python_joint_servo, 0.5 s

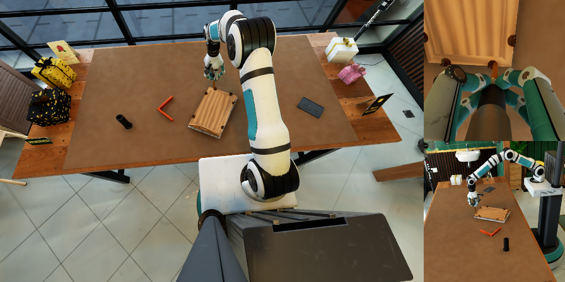R joints -9 51 72 -2 58 1, 704 99 127, -3 -4 -100, 99 16 -4, 20, tips 0 -22 144, 17 -8 141, 11 11 140, -9 14 141, -19 -5 142. Torso joints 675. Base. Camera -1 182 836, 38 -4 -92, -10 -100 0
arm.servo_j([-0.164, 0.899, 1.261, -0.038, 1.015, 0.019])
arm.gripper.move(0.020)
arm.move_thumb(0.000, -0.022, 0.144)
arm.move_index(0.017, -0.008, 0.141)
arm.move_middle(0.011, 0.011, 0.140)
arm.move_ring(-0.009, 0.014, 0.141)
arm.move_little(-0.019, -0.005, 0.142)
torso.move(0.675)
base.move(0.000, 0.000, 0.000)

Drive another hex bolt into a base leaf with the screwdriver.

arm.servo_j([-0.164, 0.892, 1.263, -0.038, 1.020, 0.020])
arm.gripper.move(0.005)
arm.move_thumb(-0.001, -0.003, 0.133)
arm.move_index(-0.004, 0.000, 0.127)
arm.move_middle(-0.003, -0.004, 0.125)
arm.move_ring(0.001, -0.008, 0.124)
arm.move_little(0.008, -0.004, 0.124)
